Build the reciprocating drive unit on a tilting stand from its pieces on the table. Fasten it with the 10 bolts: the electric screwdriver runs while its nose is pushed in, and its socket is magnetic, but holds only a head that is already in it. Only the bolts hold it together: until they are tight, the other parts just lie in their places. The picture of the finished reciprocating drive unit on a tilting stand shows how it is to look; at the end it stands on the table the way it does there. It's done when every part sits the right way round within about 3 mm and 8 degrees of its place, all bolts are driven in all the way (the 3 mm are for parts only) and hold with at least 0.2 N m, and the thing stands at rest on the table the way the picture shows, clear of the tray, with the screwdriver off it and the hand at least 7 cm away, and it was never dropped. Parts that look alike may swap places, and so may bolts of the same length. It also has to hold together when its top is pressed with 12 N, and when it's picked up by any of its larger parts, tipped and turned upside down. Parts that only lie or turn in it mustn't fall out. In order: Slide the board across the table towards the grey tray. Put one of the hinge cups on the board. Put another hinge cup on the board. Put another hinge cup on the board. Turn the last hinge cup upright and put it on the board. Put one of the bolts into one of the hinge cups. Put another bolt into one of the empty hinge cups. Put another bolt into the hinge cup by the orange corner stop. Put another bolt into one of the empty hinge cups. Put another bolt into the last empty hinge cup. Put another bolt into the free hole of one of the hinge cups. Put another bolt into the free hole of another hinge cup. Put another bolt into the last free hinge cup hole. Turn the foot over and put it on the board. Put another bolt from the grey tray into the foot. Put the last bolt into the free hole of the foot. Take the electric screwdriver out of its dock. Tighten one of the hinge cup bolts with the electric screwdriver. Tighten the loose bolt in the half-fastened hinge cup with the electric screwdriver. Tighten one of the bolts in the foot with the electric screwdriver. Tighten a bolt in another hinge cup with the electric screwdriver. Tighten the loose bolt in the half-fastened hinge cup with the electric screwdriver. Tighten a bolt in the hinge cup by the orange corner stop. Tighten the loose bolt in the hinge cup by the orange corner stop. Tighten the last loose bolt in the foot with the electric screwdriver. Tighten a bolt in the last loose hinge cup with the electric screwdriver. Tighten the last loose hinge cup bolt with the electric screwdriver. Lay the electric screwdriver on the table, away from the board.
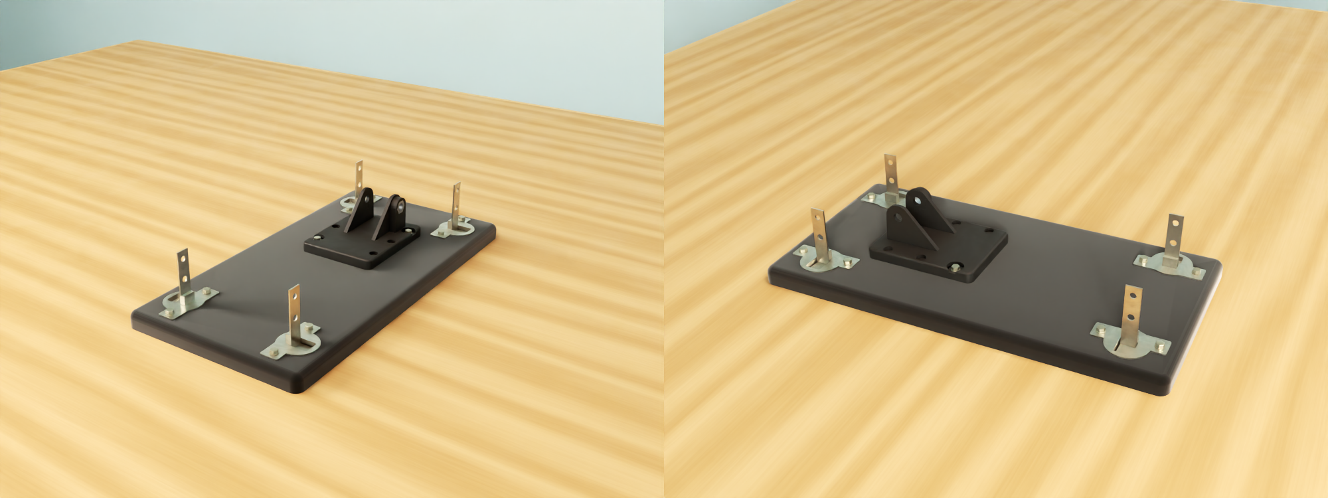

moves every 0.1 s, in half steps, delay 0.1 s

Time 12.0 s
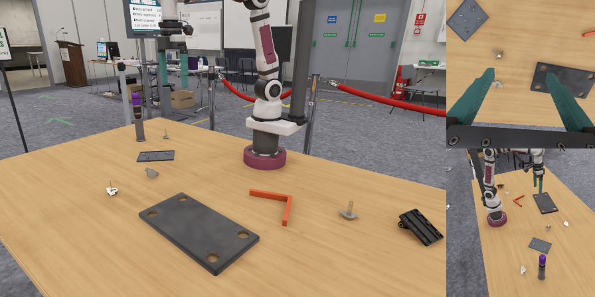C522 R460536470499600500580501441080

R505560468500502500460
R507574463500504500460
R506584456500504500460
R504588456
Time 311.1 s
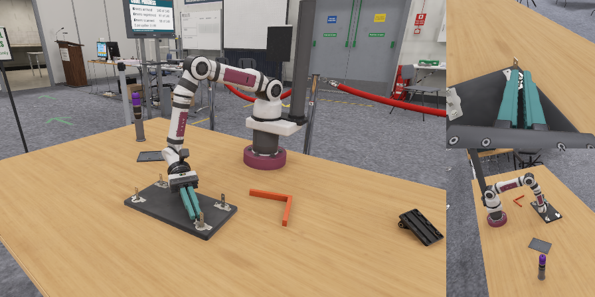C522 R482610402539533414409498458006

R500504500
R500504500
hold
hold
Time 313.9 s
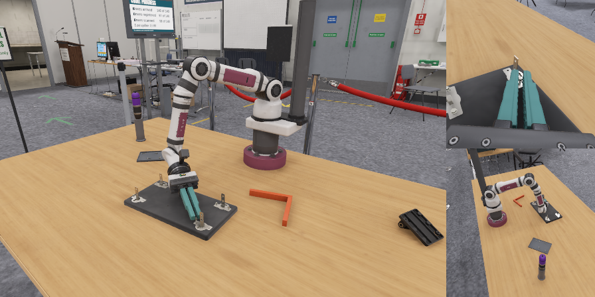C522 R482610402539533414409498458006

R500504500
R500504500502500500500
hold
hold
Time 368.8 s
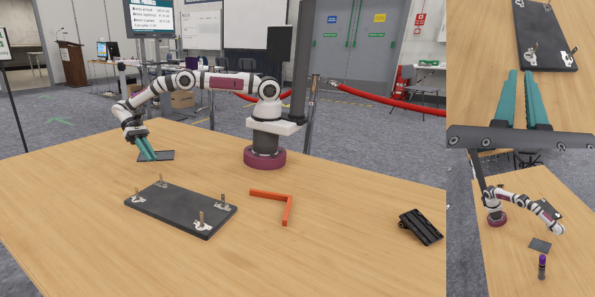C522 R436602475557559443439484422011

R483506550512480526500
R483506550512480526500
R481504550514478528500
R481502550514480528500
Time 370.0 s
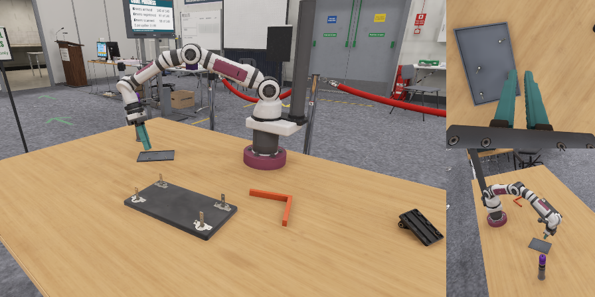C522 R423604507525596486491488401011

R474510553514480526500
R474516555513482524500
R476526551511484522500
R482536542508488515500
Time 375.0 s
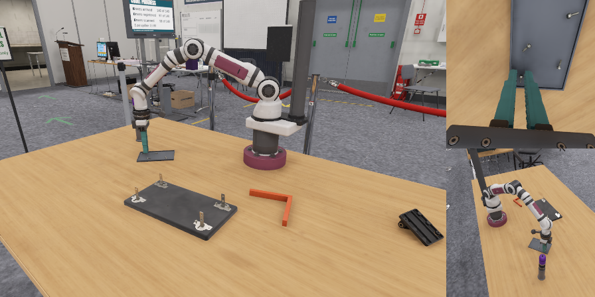C522 R415614523499600501513502401011

R498508498500500500497
R498504498500500500506
hold
hold
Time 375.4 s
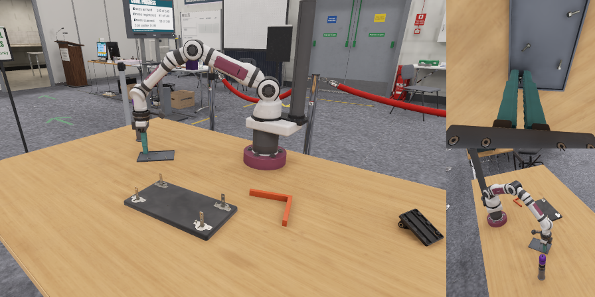C522 R415615523499600501512502401007

hold
R500500498
R501500496
R501500494
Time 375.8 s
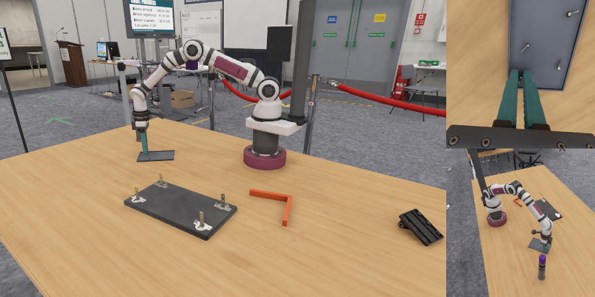C522 R415615523499600501512501401007

R501500496500500500505
R500500498
hold
hold
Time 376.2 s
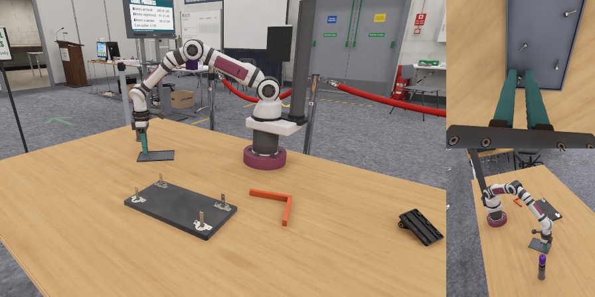C522 R415615522499600501513502401012

hold
hold
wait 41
R500502500500504502500
R500504500499510508500
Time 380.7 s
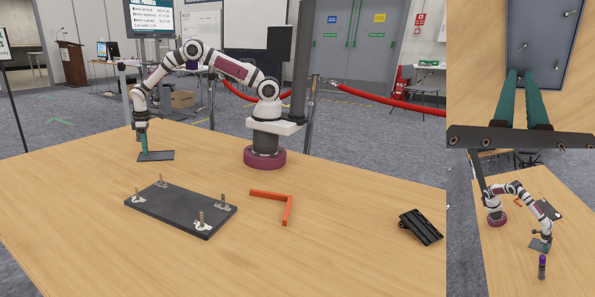C522 R415615522499600501512502401012

R502504500498514512500
R502504500500514512500
R502504500501510508488
hold
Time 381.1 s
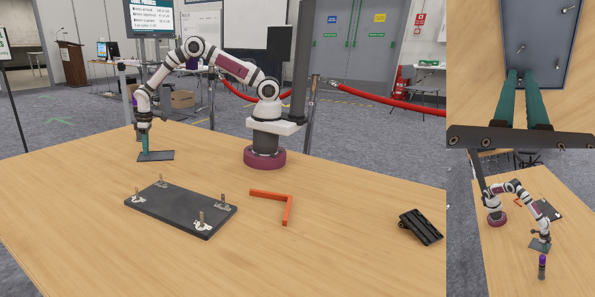C522 R415616522492600501503502400012

R502502500500502500500
hold
R500502500
hold
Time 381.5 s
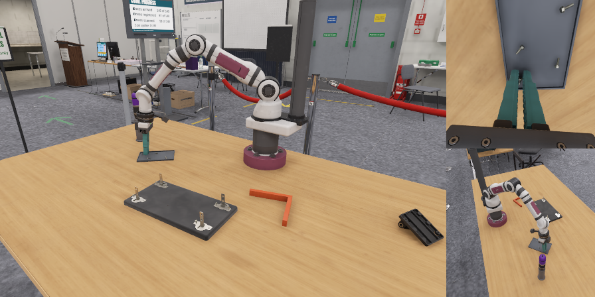C522 R415616522491600502501502400006

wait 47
R500490500
R500472498
R503446492502494498500
R507426483509488495500
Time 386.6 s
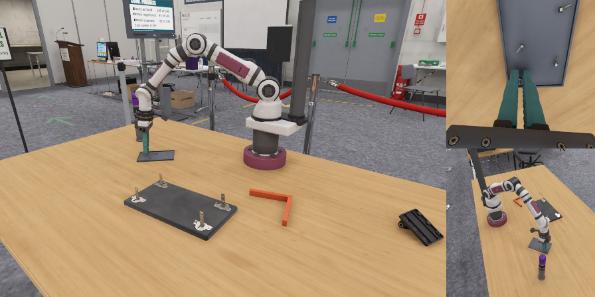C522 R415613522490600502501502400006

R510424471513482492500
R514434462520476491500
R514450458522474489500
R514462458522472489500
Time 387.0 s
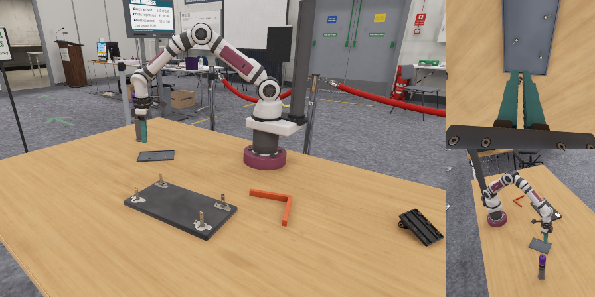C522 R417598516493599510514511402006

R514470460522472489500
R516476460522472489500
R514480460522472489500
R512480457522472489500
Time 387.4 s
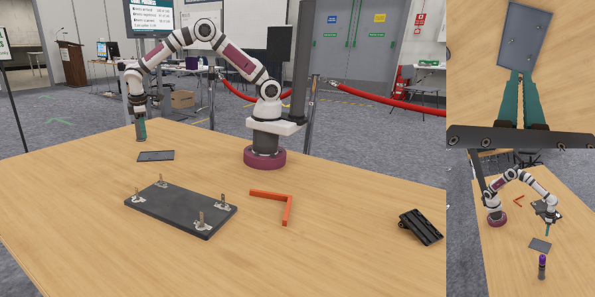C522 R420591507497597526535525410006

R513484455522472489500
R513488453522472491500
R513490451522472491500
R513492451522472489500
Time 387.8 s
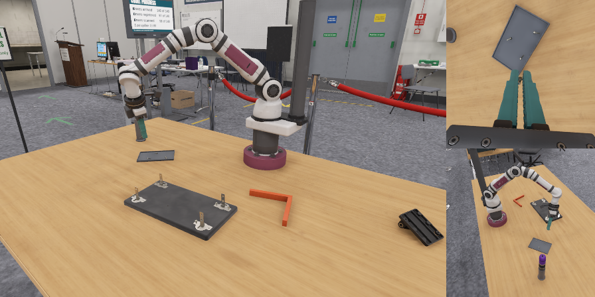C522 R423588497497591541555536425006

R513492451522472489500
R513494453522472491500
R513496453522472491500
R511496453522472491500
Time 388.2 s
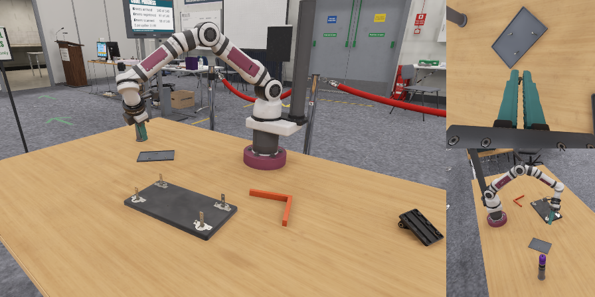C522 R426586487493583555572542445006

R511498453522472491500
R511496453522472491500
R511496453522472489500
R511498451522472489500
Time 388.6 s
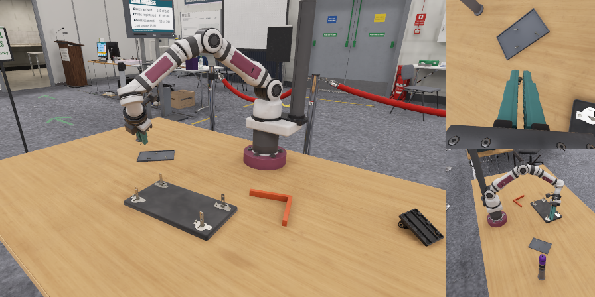C522 R429585476485574566584544469006

R510500449522472491500
R508502449522472491500
R509502451522472491500
R511502451522472491500
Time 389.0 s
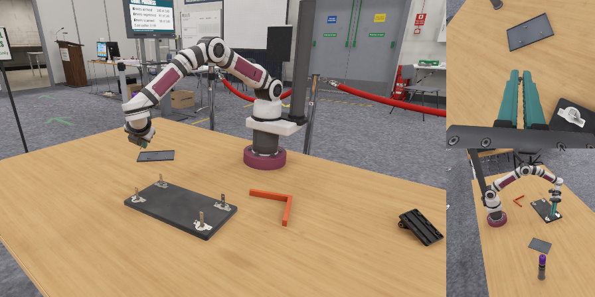C522 R431585465476564573591540495006

R511502451522472491500
R511504451522472491500
R511506451522472491500
R509508451522472491500
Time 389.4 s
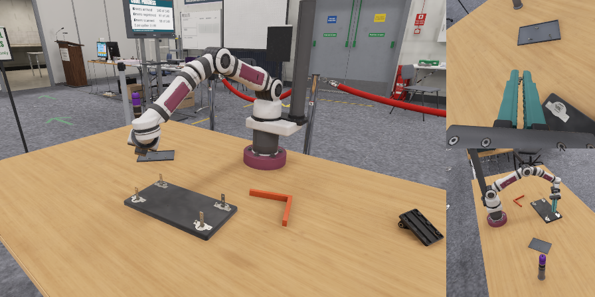C522 R434586455465554577592532520006

R507510451522470491500
R507514451522470491500
R507518451522472491500
R507522451522472491500
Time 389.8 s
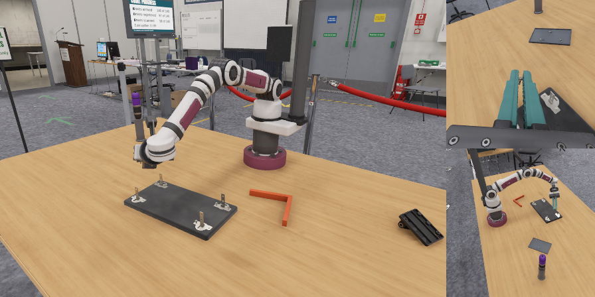C522 R436588444451544576587521544006

R510532449522472491500
R510544447522472491500
R509556451517476492500
R507564463511480494500
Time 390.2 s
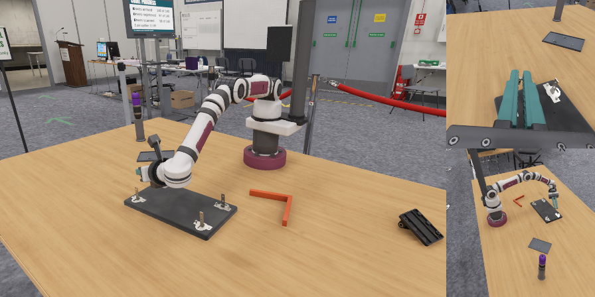C522 R439595433439535571577506563006

R501562478507488495500
R497552490502494498500
R496532497
R498512500
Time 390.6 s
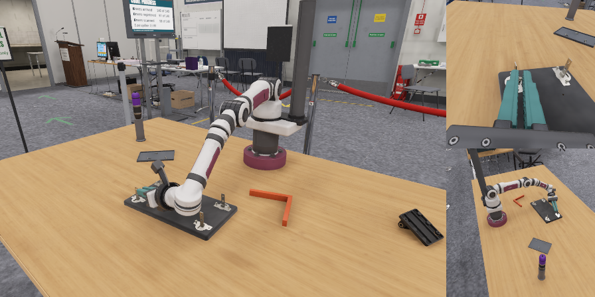C522 R440608428434533568571499570006

hold
R500500500
hold
hold
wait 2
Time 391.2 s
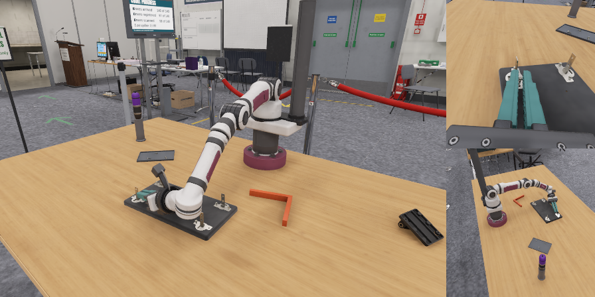C522 R440609428434533567571499570006

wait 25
R500502500
R500504500
R500504500
R500504500
R500506500
